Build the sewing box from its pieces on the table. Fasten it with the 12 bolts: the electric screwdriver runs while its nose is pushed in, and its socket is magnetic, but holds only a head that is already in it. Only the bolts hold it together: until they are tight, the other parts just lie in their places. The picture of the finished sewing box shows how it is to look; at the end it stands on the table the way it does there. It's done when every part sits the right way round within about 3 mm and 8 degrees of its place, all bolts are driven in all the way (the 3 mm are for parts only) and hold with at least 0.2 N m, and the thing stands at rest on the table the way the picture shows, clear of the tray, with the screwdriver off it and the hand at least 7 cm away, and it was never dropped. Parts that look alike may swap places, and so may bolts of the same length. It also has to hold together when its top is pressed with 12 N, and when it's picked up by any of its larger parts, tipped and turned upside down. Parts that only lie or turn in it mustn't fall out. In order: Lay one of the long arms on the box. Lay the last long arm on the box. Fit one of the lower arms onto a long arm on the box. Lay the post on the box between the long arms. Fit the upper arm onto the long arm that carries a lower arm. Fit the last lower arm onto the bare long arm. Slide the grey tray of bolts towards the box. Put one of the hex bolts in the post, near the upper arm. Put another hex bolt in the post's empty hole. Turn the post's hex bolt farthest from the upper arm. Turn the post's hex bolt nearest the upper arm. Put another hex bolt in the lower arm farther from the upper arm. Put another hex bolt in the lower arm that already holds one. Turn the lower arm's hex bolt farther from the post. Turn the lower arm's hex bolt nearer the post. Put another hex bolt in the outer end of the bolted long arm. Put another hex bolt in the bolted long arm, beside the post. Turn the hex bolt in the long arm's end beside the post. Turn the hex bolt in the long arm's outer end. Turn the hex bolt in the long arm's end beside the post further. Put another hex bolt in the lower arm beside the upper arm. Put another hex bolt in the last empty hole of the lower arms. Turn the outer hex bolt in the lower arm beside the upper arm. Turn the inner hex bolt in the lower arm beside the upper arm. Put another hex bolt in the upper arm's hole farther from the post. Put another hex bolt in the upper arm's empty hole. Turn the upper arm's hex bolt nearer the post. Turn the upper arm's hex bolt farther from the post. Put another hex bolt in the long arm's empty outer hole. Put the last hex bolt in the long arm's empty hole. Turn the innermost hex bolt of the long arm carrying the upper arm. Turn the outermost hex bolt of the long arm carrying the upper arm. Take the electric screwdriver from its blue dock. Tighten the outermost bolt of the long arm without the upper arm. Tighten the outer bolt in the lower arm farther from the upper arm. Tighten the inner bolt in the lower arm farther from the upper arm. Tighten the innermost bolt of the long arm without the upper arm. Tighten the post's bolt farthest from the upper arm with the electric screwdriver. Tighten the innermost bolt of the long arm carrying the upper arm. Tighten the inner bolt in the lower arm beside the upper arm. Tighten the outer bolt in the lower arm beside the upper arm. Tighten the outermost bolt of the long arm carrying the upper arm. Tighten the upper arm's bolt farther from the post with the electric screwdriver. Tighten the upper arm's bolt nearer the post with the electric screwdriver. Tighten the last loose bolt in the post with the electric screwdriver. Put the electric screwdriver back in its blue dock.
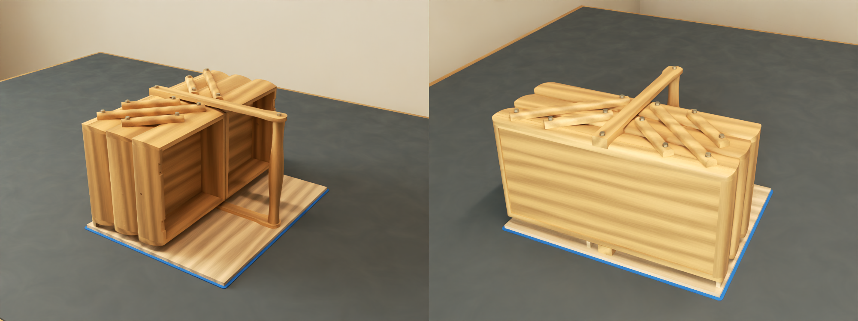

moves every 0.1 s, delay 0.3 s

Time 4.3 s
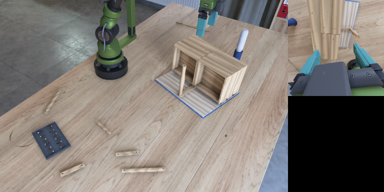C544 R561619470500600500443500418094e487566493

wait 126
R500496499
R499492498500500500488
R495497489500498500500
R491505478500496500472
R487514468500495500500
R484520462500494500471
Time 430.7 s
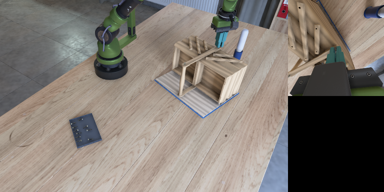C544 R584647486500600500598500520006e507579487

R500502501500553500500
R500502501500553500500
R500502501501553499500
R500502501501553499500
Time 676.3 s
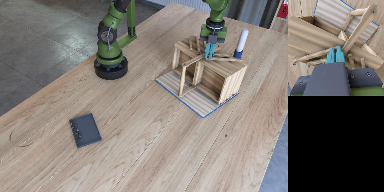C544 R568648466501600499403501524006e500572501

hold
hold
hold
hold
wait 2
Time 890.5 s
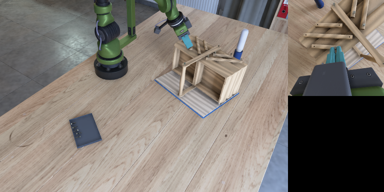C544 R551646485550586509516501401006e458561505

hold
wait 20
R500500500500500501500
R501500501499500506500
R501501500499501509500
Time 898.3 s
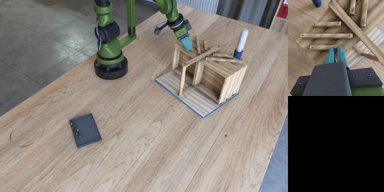C544 R551649485549587507512501401011e459561504

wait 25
R499496499
R498491499
R498482498
R498475495500500501510
R495480481499499505500
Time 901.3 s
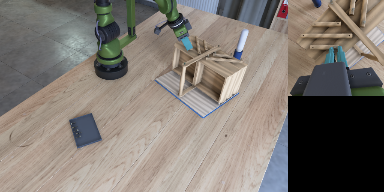C544 R551648484549587507512501401011e458561504

R491491466498499510519
R488498455498498514500
R486500451498498515523
R483500450497498515500
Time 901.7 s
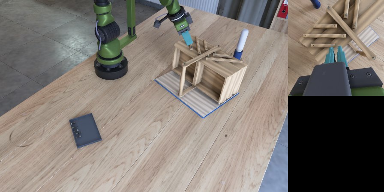C544 R549639479545589506512501401011e456561506

R481500451497498515500
R477502452497498515500
R474504453497499514500
R470507456497499514500
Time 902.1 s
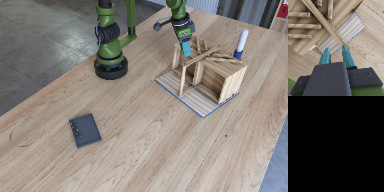C544 R542639458524597504515501401034e464561498

R468511459497498514500
R467515461497498513500
R468518463497498513500e508507478
R467519465497499513500
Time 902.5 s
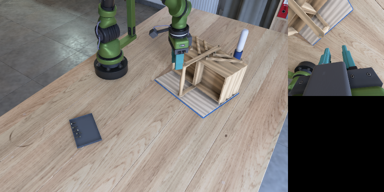C544 R530641439503600501517500402034e471563488

R465519467497499513500
R462519469497498513500
R460520471497498512500
R459520472497498512500
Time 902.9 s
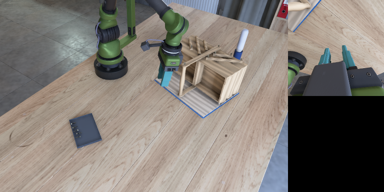C544 R516649423484599497520500402034e475565480

R458520473497498513500
R456519475497499513500
R455518477496499512500
R454518480496498512500
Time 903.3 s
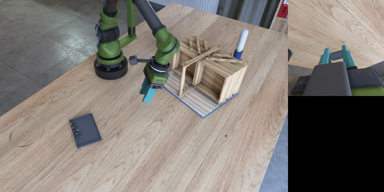C544 R499657410467594493523500403034e477568473

R454519482497498512500
R453519484497499512500
R453517486496499512500
R453516489496498512500
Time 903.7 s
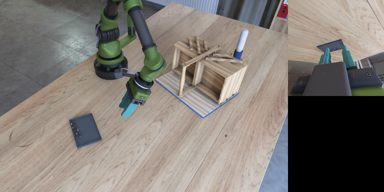C544 R480666401450586487525500403034e479572466

R453516492496498511500
R452516494497498511500
R452515494497499511500
R459515495497499510500
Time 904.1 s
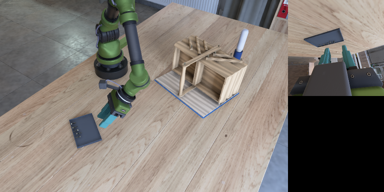C544 R459673395436575482527500404034e480575461

R468515497497499508500
R482514498
R494512498499499502500
R499507499
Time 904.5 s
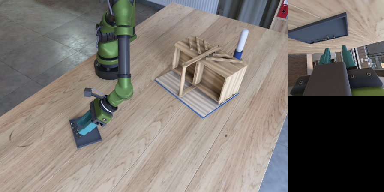C544 R440680393426564478528500404034e481581454

R500502500500500500500
hold
hold
hold
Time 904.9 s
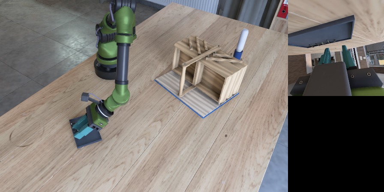C544 R437684393424561477529500404034e483585450

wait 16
R500501500500500500475
R500502500
R500503500
R500503500
R500504500
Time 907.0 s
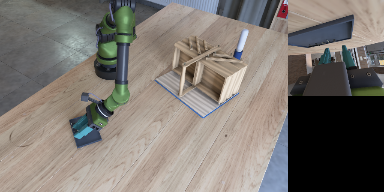C544 R437684393425561477529500404034e483584450

R500504500
R500504500
R500503500
R500503500
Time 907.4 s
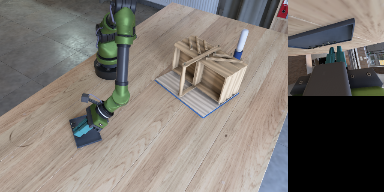C544 R437685393425561477529499404008e484585450

R500503500
R500504500
R500504500
R501503500e497502497
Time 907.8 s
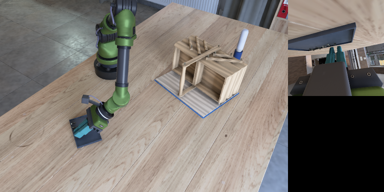C544 R437687393425561477529500404008e484586449

R500502500
R500502500
hold
R500501499
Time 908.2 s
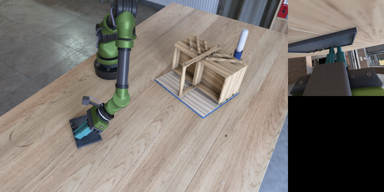C544 R437688393425561477529500404008e484587448

R500501500500500500492
hold
hold
hold
hold
